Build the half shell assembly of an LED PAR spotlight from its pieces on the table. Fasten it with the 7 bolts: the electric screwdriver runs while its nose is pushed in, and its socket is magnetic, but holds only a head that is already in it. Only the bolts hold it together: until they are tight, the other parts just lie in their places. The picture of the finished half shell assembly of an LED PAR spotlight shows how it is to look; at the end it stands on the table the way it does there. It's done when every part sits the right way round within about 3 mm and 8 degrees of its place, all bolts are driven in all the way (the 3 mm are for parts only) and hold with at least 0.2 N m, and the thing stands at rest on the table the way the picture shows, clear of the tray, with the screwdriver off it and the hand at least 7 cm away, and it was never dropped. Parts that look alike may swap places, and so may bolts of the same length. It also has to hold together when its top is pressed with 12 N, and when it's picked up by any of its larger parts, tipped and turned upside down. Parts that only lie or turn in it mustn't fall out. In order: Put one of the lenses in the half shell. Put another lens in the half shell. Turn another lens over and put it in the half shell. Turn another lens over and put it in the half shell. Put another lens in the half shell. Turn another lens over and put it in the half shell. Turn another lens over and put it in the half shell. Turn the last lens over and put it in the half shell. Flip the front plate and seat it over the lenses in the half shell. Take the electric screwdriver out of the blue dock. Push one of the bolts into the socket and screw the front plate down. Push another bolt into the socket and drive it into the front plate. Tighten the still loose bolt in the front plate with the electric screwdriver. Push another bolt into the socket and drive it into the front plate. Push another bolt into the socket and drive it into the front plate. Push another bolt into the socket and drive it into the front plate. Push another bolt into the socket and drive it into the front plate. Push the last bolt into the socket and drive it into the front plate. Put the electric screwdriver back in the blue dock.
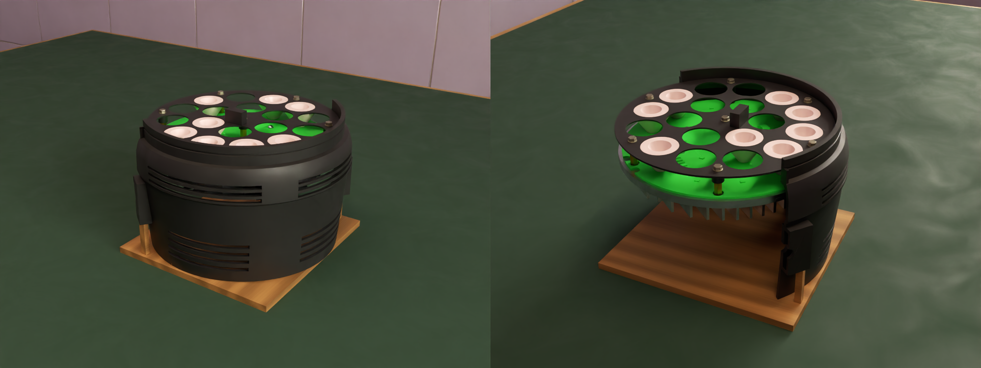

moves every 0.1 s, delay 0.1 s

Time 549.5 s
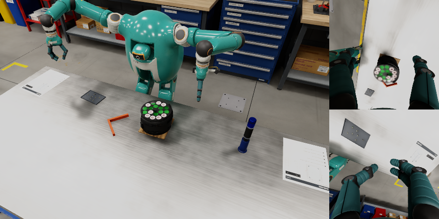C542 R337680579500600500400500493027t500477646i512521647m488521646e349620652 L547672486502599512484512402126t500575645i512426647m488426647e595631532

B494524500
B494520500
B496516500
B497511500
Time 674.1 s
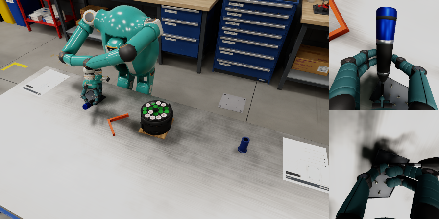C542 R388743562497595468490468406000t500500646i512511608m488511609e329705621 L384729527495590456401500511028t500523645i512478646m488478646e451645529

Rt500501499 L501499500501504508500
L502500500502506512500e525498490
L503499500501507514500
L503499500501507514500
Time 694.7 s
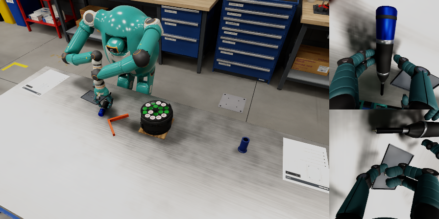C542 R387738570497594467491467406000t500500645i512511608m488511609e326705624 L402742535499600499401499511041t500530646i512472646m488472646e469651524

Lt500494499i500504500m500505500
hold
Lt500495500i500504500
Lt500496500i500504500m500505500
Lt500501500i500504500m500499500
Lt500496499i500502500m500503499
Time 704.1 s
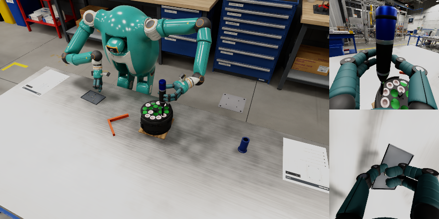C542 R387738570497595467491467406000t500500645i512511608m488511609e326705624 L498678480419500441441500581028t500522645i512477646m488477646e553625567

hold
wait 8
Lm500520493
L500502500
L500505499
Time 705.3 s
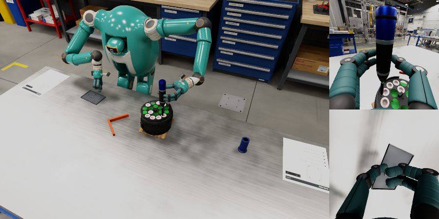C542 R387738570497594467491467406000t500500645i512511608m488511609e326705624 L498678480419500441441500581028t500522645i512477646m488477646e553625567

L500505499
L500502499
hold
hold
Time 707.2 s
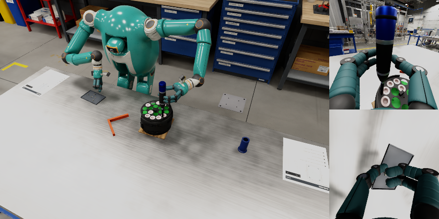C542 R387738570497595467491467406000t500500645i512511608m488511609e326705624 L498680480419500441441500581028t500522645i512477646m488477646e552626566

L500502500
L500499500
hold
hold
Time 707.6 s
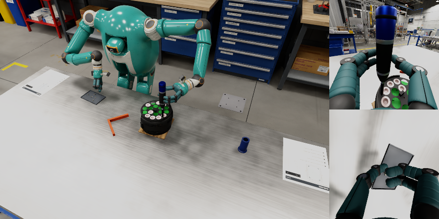C542 R387738570497595467491467406000t500500645i512511608m488511609e326705624 L498680480419500441441500581028t500522645i512477646m488477646e552626566

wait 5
L500500500t500478491
L500502500
L500503501
L500504501
L500504500
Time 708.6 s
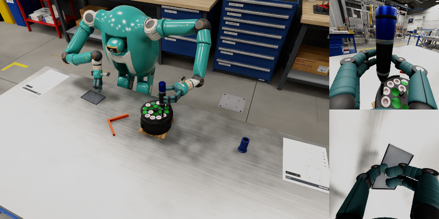C542 R387738570497594467491467406000t500500645i512511608m488511609e326705624 L498681480419499441441500581028t500522645i512477646m488477646e552627565

L500504500
L501504500
hold
L500501500
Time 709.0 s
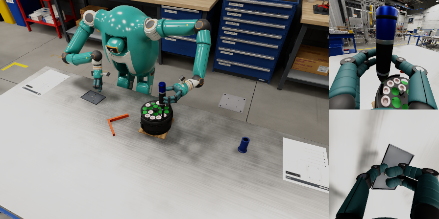C542 R387738570497595468491467406000t500500645i512511608m488511609e326705624 L498682480419500441441500581028t500523645i512477646m488477646e552627565

L500503500
L500503500
hold
L500503500
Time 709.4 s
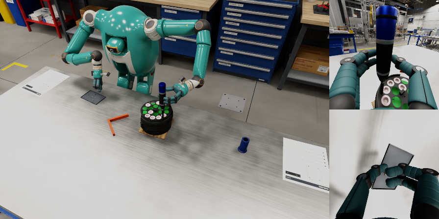C542 R387738570497594467491467406000t500500645i512511608m488511609e326705624 L498682480419500441441500581028t500523645i512477646m488477646e552627565

hold
L500503500
hold
L500503501
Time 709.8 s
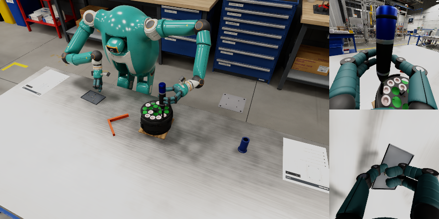C542 R387738570497594467491467406000t500500645i512511608m488511609e326705624 L498682480419499441441500581028t500523645i512477646m488477646e552627564

hold
L500504500
hold
L500503500
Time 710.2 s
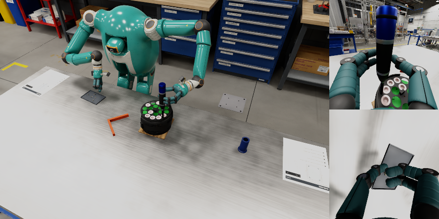C542 R387738571497594467491467406000t500500645i512511608m488511609e326705624 L498682480419499441441500581028t500523645i512477646m488477646e552628564

hold
hold
L500503500
L500504500
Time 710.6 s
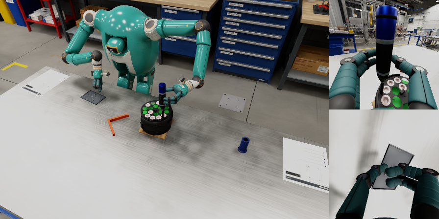C542 R387738570497594467491467406000t500500645i512511608m488511609e326705624 L498683480419499441441500581028t500523645i512477646m488477646e552628564

hold
hold
hold
hold
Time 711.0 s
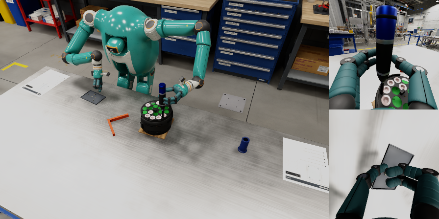C542 R387738570497594467491467406000t500500645i512511608m488511609e326705624 L498683480419499441441500581028t500523645i512477646m488477646e552628564

hold
L500504501
hold
hold
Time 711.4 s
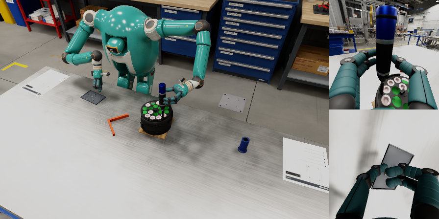C542 R387738570497594467491467406000t500500645i512511608m488511609e326705624 L498683480419499441441500581028t500523645i512477646m488477646e552628564

L500503500
hold
L500504500
hold
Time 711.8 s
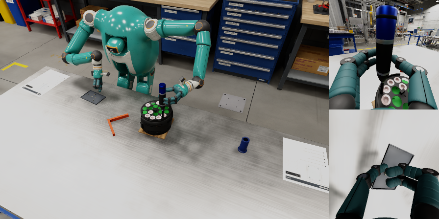C542 R387738570497594467491467406000t500500645i512511608m488511609e326705624 L498683480419499441441500581028t500523645i512477646m488477646e552628564

hold
hold
hold
hold
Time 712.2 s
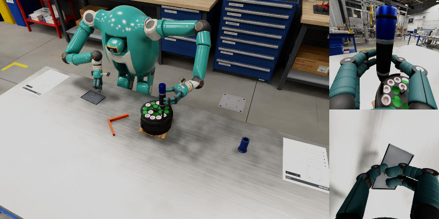C542 R387738570497594467491467406000t500500645i512511608m488511609e326705624 L498683480419499441441500581028t500523645i512477646m488477646e552628564

hold
L500504501
Lt500476490
Lt500474489i500515496m500517495
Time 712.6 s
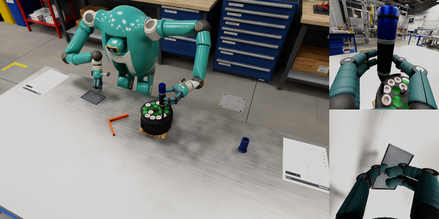C542 R387738570497594467491467406000t500500645i512511608m488511609e326705624 L498683480419499441441500581028t500524646i512479645m488478645e552628564

Li500517494
Li500518494m500519493
Lt500477491m500520493
hold
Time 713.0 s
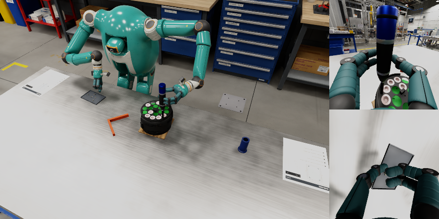C542 R387738570497594467491467406000t500500645i512511608m488511609e326705624 L498683480419499441441500581028t500523645i512478645m488478646e552628564

Le506509505
hold
hold
L500503501
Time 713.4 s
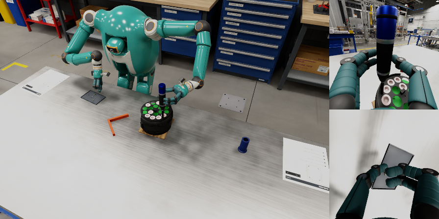C542 R387738570497594467491467406000t500500645i512511608m488511609e326705624 L498683480419499441441500581028t500523645i512478645m488478646e552629564

hold
hold
hold
hold
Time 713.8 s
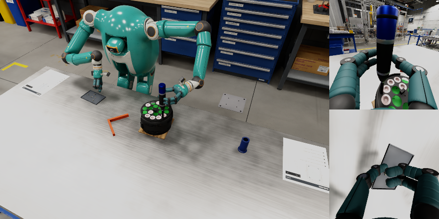C542 R387738570497594467491467406000t500500645i512511608m488511609e326705624 L498683480419499441441500581028t500523645i512478645m488478646e553630565

hold
hold
hold
hold
hold
hold
Lt500476490
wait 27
Lm500519493
hold
hold
hold
Li500518494
hold
L501503500
L500498500
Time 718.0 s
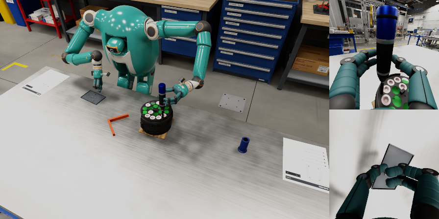C542 R387738570497594467491467406000t500500645i512511608m488511609e326705624 L498683480419499441441500581028t500523645i512478645m488478646e553630565

L499492502
L497484506500503500500
L493474512500507500500
L486468522500511500500
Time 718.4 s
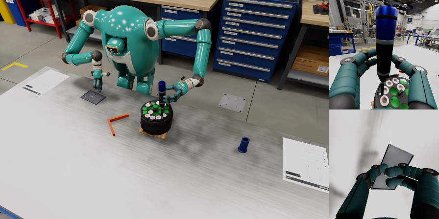C542 R387738570497594467491467406000t500500645i512511608m488511609e326705624 L497677483416500445445500584028t500523645i512478646m488478646e552624567

L480472530500515500500
L476481537500519500500
L475492540500521500500
L474504541500521500500
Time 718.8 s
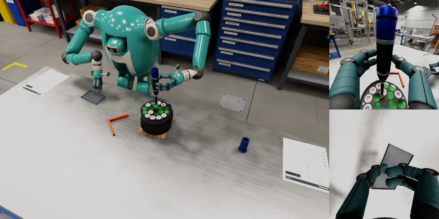C542 R387738570497594467491467406000t500500645i512511608m488511609e326705624 L487669498405501468468500595028t500523645i512478646m488477646e551617570

L476513537500518500500
L482518529500514500500
L488517519500510500500
L494513509
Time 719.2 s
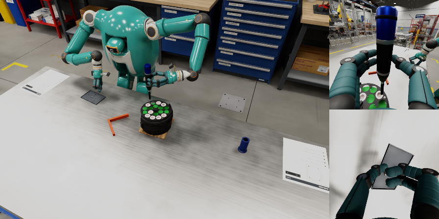C542 R387738570497594467491467406000t500500645i512511608m488511609e326705624 L478676511401501489489500599028t500523645i512478646m488478646e552622568

L498508503
hold
hold
L500500500
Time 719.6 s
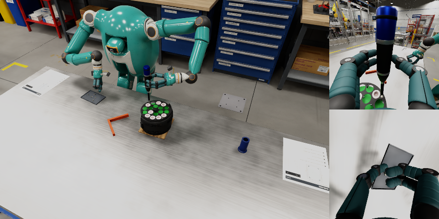C542 R387738570497594467491467406000t500500645i512511608m488511609e326705624 L478678512401501490490500599028t500523645i512478646m488478646e552623567

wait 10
L500500500
L500503501
L500505501
hold
hold
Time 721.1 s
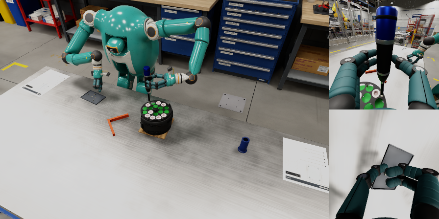C542 R387738570497595467491467406000t500500645i512511608m488511609e326705624 L478679512401501490490500599028t500523645i512478646m488478646e552624567

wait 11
L500501501
L500504501
L500505500
L500504500
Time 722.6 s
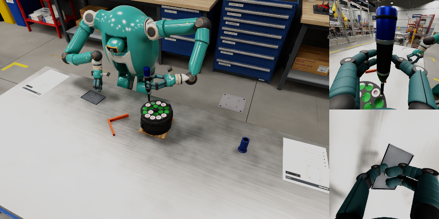C542 R387738570497595467491467406000t500500645i512511608m488511609e326705624 L478681512401501490490500599028t500523645i512478646m488478646e552626566

L500504500
L500504500
L500505500
L500505500500500499500
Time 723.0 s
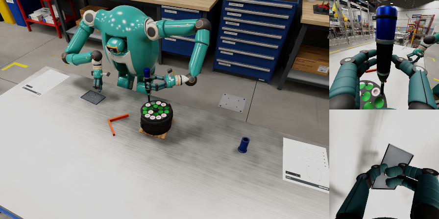C542 R387738570497594467491467406000t500500645i512511608m488511609e326705624 L478682512401500490490500599028t500523645i512478646m488478646e553627566

hold
L501503500
Lm500519494
L501503500
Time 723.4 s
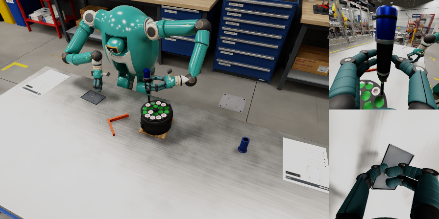C542 R387738570497595468491467406000t500500645i512511608m488511609e326705624 L478683512400501490490500600028t500523645i512478646m488477646e553627566

hold
hold
L501503500
hold
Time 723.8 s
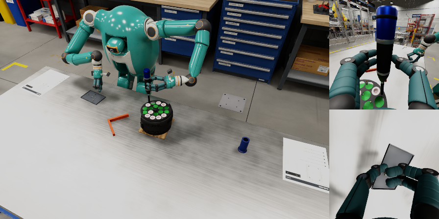C542 R387738570497595467491467406000t500500645i512511608m488511609e326705624 L478683512400501490490500600028t500523645i512478646m488477646e553627566

L500504500
hold
hold
hold
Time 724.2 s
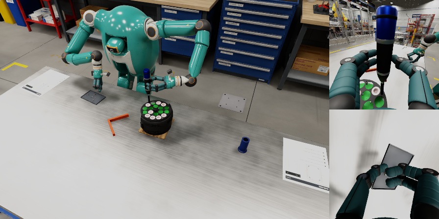C542 R387738570497594467491467406000t500500645i512511608m488511609e326705624 L477683512400501490490500600028t500523645i512478646m488477646e553628566

Lt500475489i500517495
L501503501t500473488i500515496m500516495
Lt500475489i500517495m500518494
L501504500t500476490i500518494m500519493
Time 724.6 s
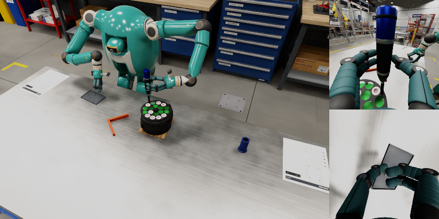C542 R387738570497594467491467406000t500500645i512511608m488511609e326705624 L478683512401501490490500599028t500522645i512477646m488477646e553628566

Li500519494m500520493
hold
hold
hold
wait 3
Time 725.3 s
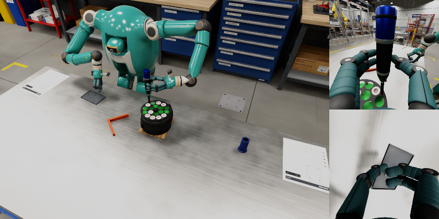C542 R387738570497594467491467406000t500500645i512511608m488511609e326705624 L478683512400501490490500600028t500522645i512477646m488477646e553628566

hold
hold
hold
hold
hold
hold
hold
hold
hold
hold
hold
hold
hold
hold
Li500519493
hold
hold
hold
hold
hold
hold
hold
hold
hold
hold
hold
hold
hold
hold
hold
Lt500477491
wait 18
R500500500500501500500
R496500501500509500500 L501500500
R492500501500517500500 L500495500
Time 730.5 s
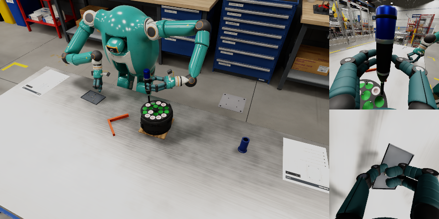C542 R387738571495595468486467407000t500500645i512511608m488511609e327706624 L478683512400501490490500600028t500523645i512477646m488477646e553628566

R489500502500522500500e507506501 L498487501501500499500
R489500503500522500500e501499496 L495480501501500499500
R493500502500514500500 L485479502502498496500
R497500501 L475488503505496493500
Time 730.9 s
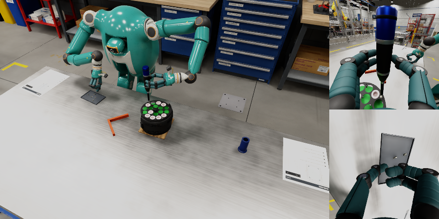C542 R383738571487594470461467414000t500500645i512511608m488511609e328707624 L476677512401503489489499599028t500523645i512477646m488477646e552623567

R499500500500501500500 L462498504507495490500
L452506505509493488500
L446511507510492487500
L446511507509492487500
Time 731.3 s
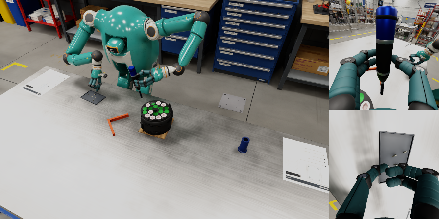C542 R382738571486595470460467415000t500500645i512511608m488511609e328707624 L455679514404522481478489597028t500523645i512477646m488477646e550618568

L461508505506494490500
L480503503504496494500
L489502501502498497500
L490502501501498497500
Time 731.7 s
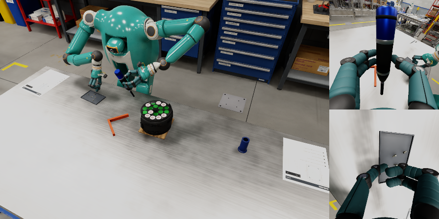C542 R382738571486595470460467414000t500500645i512511608m488511609e328706624 L444681515409534477470485594028t500523645i512477646m488477646e551624565

L490502501502498497500
L490502501502498498500
L490502501502498498500
L490502501502498498500
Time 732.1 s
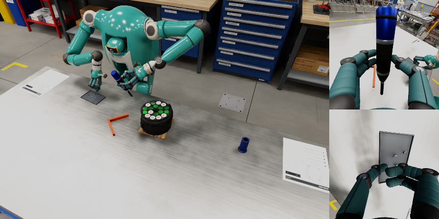C542 R382738571486595470460467414000t500500645i512511608m488511609e328707624 L439683516411538475467484593028t500523645i512477646m488477646e551628563

L489501501501498498500
L489502501502498497500
L489501501502498497500
L487501501502498497500
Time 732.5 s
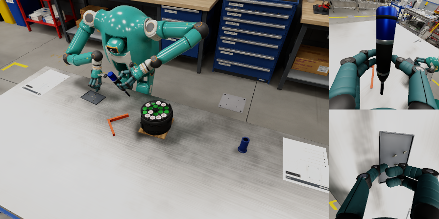C542 R382738571486595470460467414000t500500645i512511608m488511609e328707624 L435684516413541473463482591028t500523645i512477646m488477646e548628558

L484502502502498496500
L484503502502497496500e485496484
Re499498499 L483503503502497496500
L483502503502497496500
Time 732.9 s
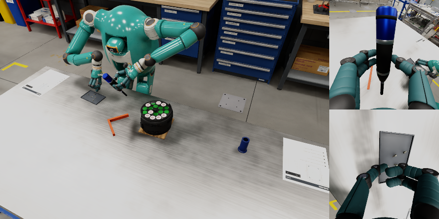C542 R382737571486594470460467415000t500500645i512511608m488511609e328705624 L428685516417547471459482589028t500523645i512477646m488477646e543627552

L484507503503497495500
L477504502503495495500e479507478
Re501499500 L463514504506492491500
L451522506508489488500e439518454
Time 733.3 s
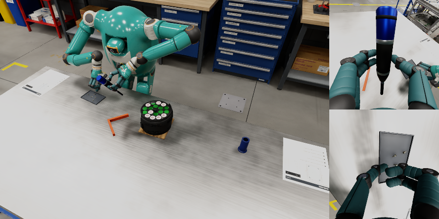C542 R382739572486595471460468414000t500500645i512511608m488511609e328707623 L417691518424557469450480584028t500523645i512477646m488477646e531630540

L446519505507488488500
L449531507508487487500
L448526506506487488500e416513474
L449526506506486488500
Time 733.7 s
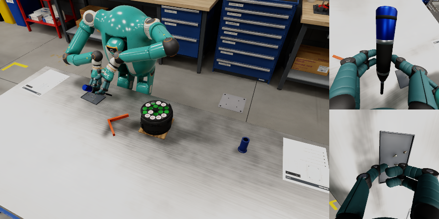C542 R382738571486595470460467414000t500500645i512511608m488511609e328706623 L395701519443573463432483571028t500523645i512477646m488477646e498637525

L450527506506486487500
L449527506505486488500
L450526506504487488500e421513514
L455526507504487489500
